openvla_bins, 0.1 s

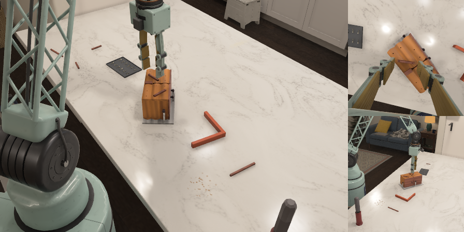R -79 -182 1240, 0 75 66, 69 48 -55, 67. Base. Camera 822, 0 -76 -65

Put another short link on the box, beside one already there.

127 126 129 128 129 129 98 128 128 128
